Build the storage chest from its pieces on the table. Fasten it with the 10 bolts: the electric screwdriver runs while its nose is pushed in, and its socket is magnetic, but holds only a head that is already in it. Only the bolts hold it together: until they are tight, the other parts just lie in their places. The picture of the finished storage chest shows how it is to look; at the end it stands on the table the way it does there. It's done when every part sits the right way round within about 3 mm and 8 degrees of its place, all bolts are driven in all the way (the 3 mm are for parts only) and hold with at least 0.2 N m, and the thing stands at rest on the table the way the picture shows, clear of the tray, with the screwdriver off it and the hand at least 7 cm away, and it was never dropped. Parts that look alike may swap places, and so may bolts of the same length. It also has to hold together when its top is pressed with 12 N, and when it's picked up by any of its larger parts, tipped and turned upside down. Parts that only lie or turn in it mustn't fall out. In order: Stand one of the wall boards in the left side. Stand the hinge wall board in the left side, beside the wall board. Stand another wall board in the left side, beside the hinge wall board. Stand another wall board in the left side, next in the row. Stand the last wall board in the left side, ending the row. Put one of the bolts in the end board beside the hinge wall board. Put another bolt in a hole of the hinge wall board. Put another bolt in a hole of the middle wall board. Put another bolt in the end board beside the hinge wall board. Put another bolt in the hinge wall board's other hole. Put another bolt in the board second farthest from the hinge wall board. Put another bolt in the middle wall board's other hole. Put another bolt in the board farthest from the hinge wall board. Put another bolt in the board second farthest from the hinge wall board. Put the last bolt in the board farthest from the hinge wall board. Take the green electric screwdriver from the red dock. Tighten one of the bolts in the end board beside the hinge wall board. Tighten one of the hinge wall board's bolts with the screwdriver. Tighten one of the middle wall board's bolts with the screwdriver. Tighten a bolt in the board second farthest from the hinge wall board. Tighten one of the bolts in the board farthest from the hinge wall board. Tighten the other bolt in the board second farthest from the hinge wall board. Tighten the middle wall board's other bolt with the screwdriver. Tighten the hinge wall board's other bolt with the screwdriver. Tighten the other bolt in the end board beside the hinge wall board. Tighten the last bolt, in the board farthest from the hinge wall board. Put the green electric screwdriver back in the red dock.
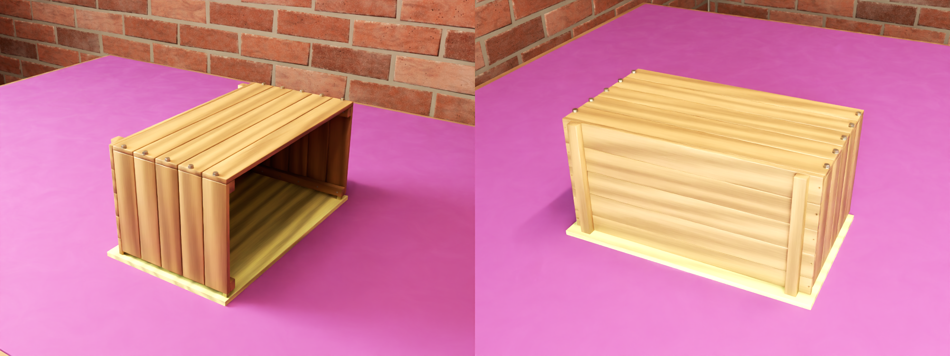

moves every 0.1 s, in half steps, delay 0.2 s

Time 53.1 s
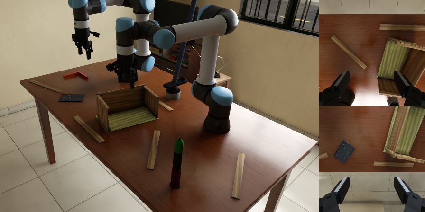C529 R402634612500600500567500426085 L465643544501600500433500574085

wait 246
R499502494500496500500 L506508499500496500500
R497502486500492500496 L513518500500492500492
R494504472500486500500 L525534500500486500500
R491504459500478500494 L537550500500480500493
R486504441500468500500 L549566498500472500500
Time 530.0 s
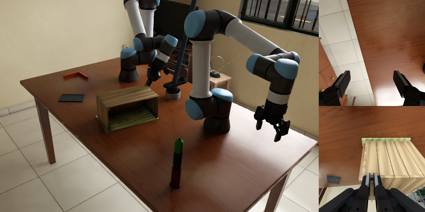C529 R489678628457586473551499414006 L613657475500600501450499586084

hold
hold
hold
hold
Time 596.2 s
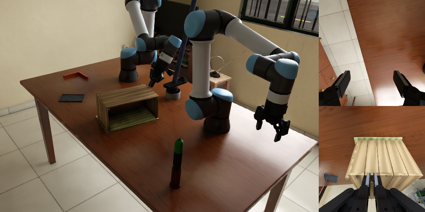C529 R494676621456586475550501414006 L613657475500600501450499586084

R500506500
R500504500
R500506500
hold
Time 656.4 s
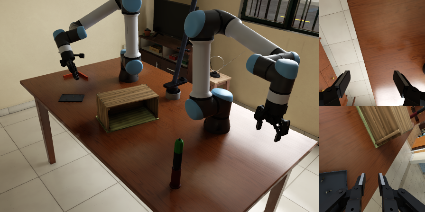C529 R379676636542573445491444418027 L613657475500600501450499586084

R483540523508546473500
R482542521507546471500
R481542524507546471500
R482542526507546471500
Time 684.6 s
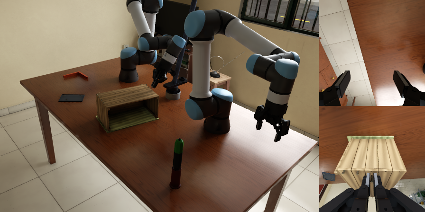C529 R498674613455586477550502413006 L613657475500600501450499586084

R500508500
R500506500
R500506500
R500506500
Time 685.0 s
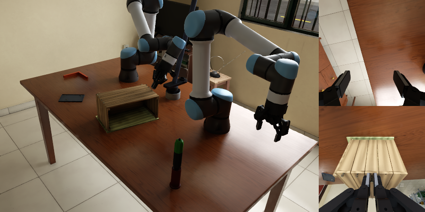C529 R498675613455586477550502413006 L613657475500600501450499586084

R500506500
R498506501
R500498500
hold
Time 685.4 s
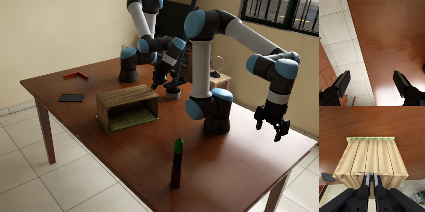C529 R498676613455586477549503413006 L613657475500600501450499586084

hold
hold
hold
hold
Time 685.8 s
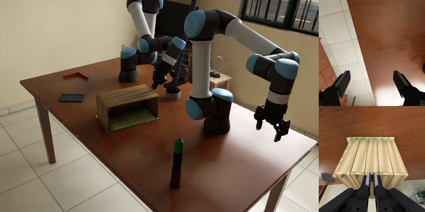C529 R498676613455586477550502413006 L613657475500600501450499586084

hold
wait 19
R500502500
hold
R500502500
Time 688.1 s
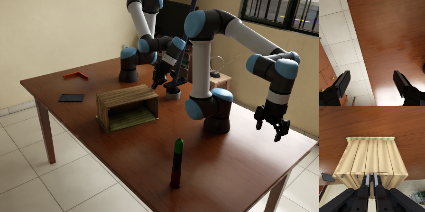C529 R498676613455586477550502413006 L613657475500600501450499586084

R498502501
R498502501
R500502500
R501502497
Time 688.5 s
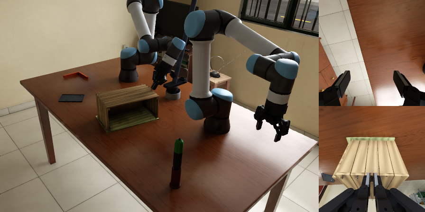C529 R498676613455586477550502413006 L613657475500600501450499586084

R501504497
R502502499
R503502501
R501502502
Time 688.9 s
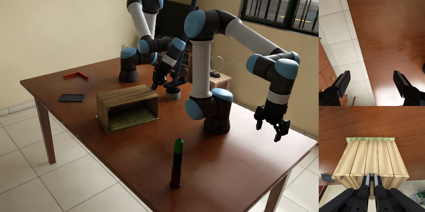C529 R498677613455586477549503413006 L613657475500600501450499586084

R501502502
R501502502
R498502501
R498502501
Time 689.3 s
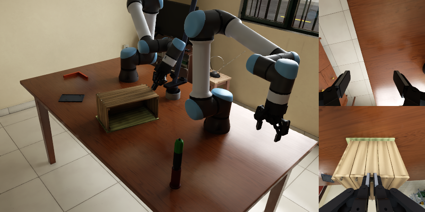C529 R498677613455586476550502413006 L613657475500600501450499586084

R500502500
hold
R502504499
hold
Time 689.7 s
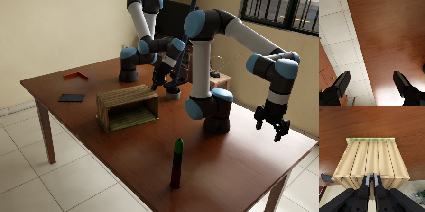C529 R498678613455586477550502413006 L613657475500600501450499586084

R500502500
hold
hold
hold
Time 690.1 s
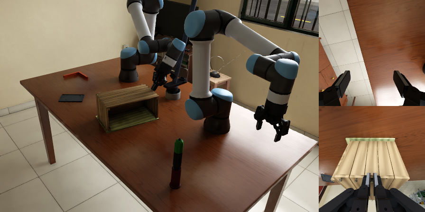C529 R498678613455586477550502413006 L613657475500600501450499586084

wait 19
R500502500500500500515
R500502500500500500508
hold
hold
hold
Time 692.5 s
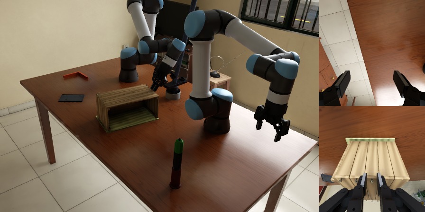C529 R498678613455586476550502413012 L613657475500600501450499586084

hold
hold
hold
hold
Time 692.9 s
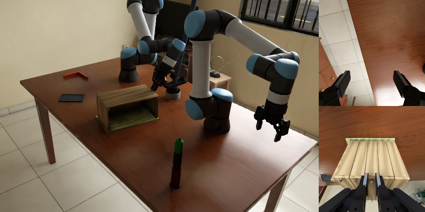C529 R498678613455586477550502413014 L613657475500600501450499586084

hold
hold
hold
hold
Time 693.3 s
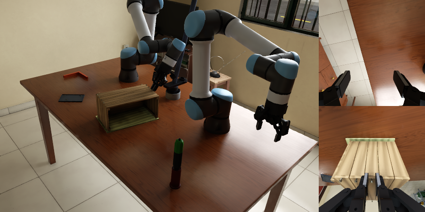C529 R498678613455586477550502413014 L613657475500600501450499586084

hold
hold
hold
hold
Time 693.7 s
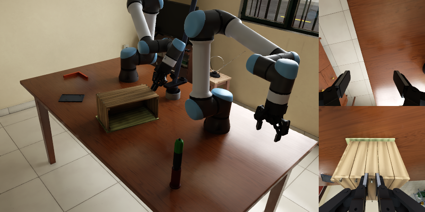C529 R498678613455586477550502413014 L613657475500600501450499586084

hold
hold
hold
hold
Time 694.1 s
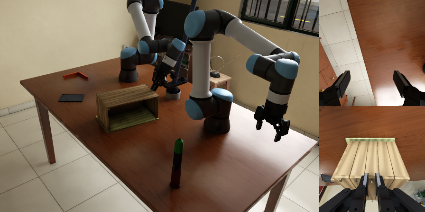C529 R498678613455586477550502413014 L613657475500600501450499586084

hold
hold
hold
hold
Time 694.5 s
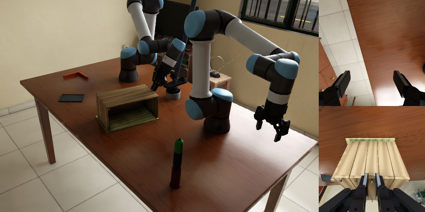C529 R498678613455586477550502413014 L613657475500600501450499586084

hold
hold
hold
hold
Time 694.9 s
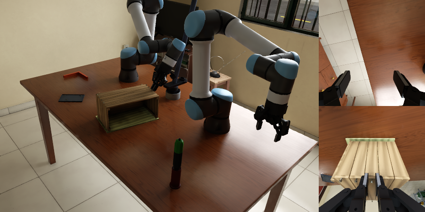C529 R498678613455586477550502413014 L613657475500600501450499586084

hold
hold
hold
hold
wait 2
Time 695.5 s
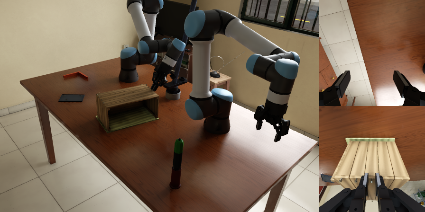C529 R498678613455586477550502413014 L613657475500600501450499586084

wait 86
R500498500
R500490500
R498480501502498499500
R491466505504496500500
R481458508507494501504
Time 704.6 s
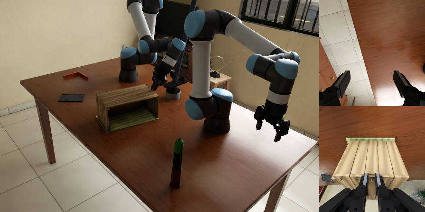C529 R498676613455586477550503413014 L613657475500600501450499586084

R459456516516484500500
R433460523525476500497
R418462529530470500500
R411468533532468501500
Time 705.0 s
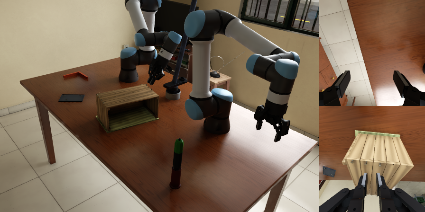C529 R491668616457588480558510419017 L613657475500600501450499586084

R406474533532466501500
R402478533535466501500
R402484533535466501500
R401490531535466501504
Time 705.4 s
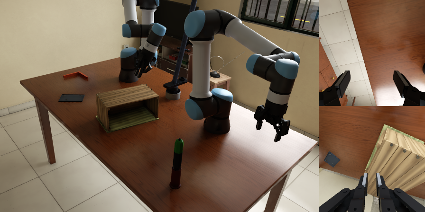C529 R471661623461592491576526440016 L613657475500600501450499586084

R399496532535466501500
R399498532533468502500
R398500535534468504500
R399502537534466504500
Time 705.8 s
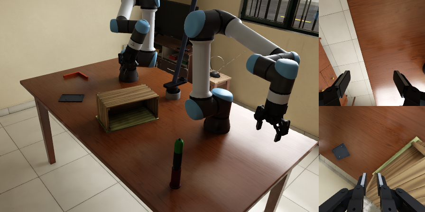C529 R449659630462592504588538470020 L613657475500600501450499586084

R399506537533466502500
R401508536533466502503
R401510536536466503500
R403516535536466503500
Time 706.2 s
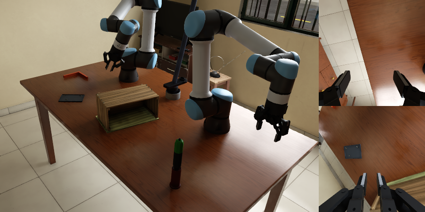C529 R425660639458589518591541507022 L613657475500600501450499586084

R408530532536464503500
R412548530536462503500
R420564525536462503500
R427576524536462503500
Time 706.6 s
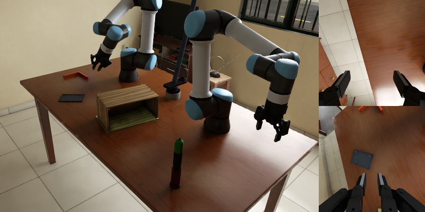C529 R405666646452583528584535542023 L613657475500600501450499586084

R436582524534464504500
R442588523534464504500
R449592519533464502500
R452590517531466503500
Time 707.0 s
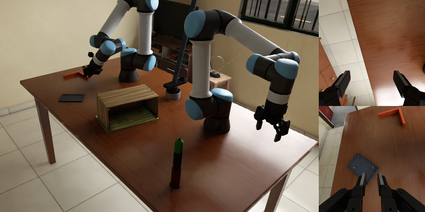C529 R390684651443574535568520570023 L613657475500600501450499586084

R456584515527470503500
R459576513524474503500
R473564508517480502500
R485554506511488503500
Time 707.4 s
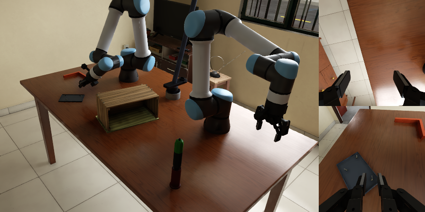C529 R381700654436568536553505585023 L613657475500600501450499586084

R493542504
R497528499
R499514498
R500504500500498500500
